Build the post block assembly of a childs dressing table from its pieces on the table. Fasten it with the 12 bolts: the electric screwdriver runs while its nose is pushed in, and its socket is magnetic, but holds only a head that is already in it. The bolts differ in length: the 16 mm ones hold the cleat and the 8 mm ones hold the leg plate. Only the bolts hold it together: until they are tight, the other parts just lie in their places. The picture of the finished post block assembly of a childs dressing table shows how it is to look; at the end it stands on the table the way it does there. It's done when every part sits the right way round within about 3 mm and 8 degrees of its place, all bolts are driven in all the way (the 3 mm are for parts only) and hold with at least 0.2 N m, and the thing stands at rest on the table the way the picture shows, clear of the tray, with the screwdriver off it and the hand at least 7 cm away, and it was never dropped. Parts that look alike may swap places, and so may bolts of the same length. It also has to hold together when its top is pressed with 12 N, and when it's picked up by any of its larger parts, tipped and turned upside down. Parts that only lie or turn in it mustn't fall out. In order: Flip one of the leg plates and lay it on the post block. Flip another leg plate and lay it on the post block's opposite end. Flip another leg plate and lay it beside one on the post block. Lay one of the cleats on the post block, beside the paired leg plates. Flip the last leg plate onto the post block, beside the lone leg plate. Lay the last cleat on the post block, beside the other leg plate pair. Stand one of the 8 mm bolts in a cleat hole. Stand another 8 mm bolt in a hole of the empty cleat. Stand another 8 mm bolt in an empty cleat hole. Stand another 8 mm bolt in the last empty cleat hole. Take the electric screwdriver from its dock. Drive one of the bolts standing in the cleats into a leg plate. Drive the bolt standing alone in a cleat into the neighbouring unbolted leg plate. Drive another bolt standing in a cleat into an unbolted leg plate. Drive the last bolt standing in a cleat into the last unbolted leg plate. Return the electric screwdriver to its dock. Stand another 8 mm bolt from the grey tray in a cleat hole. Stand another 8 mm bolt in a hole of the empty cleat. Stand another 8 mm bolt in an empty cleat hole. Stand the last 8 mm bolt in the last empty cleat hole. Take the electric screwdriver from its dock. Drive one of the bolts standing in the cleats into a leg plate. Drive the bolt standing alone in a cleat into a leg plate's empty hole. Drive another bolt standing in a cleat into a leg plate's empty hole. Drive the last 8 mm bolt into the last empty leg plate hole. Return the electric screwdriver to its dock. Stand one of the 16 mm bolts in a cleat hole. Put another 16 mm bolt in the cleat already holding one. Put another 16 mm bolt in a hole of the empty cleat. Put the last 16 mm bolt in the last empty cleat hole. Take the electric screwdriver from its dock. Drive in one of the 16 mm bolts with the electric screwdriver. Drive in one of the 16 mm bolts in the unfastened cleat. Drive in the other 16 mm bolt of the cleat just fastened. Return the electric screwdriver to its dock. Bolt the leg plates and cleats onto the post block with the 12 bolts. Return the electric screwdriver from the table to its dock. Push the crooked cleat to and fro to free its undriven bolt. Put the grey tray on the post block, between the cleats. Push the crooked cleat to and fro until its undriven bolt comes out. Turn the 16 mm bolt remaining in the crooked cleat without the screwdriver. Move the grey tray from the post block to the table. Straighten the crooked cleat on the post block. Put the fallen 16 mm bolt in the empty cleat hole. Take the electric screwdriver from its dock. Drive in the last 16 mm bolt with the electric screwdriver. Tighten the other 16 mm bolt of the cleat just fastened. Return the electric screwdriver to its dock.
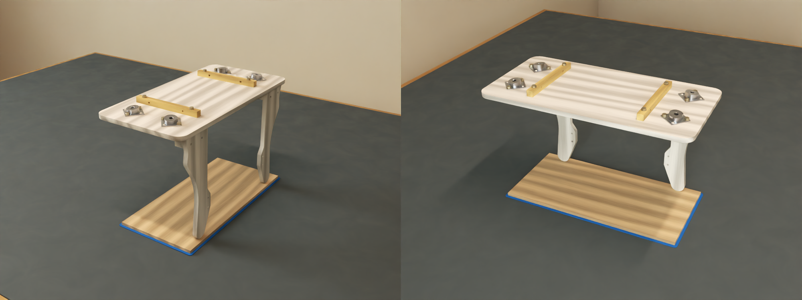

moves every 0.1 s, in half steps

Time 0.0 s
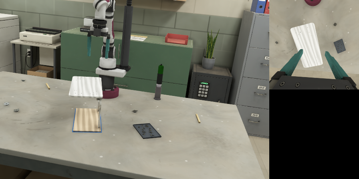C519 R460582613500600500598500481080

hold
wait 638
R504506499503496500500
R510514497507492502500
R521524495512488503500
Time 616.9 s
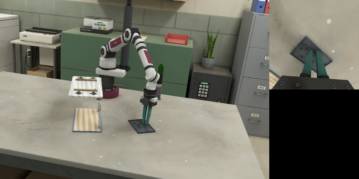C519 R528663603496600494586501449011

R499512498
R499508498
hold
hold
R500500500500500500489
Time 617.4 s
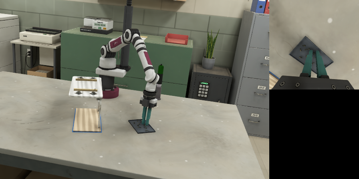C519 R527665603496600494586500449011

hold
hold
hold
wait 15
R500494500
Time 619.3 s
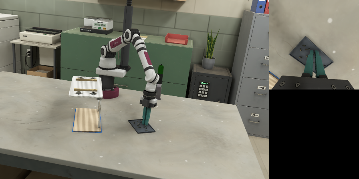C519 R527665603496600494586500449006

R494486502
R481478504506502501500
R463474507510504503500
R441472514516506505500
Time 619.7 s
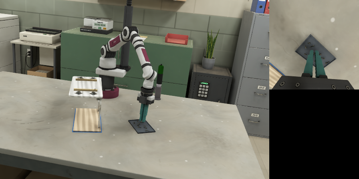C519 R522660604495600498585503447006

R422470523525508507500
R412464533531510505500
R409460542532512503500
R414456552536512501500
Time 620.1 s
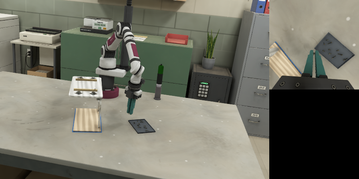C519 R504652611494598519581516443006

R423450557538512497500
R431440561537510493500
R439432562535510487500
R449428565532512483500
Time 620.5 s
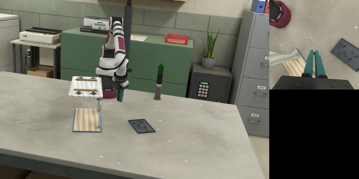C519 R490639623504591541578523441006

R456426562531512482500
R463428555531514477500
R469430545529516476500
R475434536524516475500
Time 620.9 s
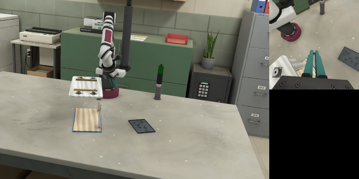C519 R483624634523579556575523437006

R479438525520518473500
R480444517519520471500
R479452508517520472500
R476460501514522472500
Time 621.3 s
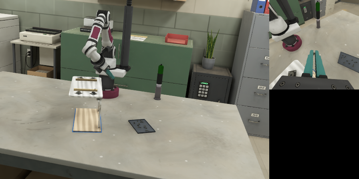C519 R478613637546566560569516429006

R474466495511524472500
R470472487510526473500
R466478481508526474500
R461482477507528475500
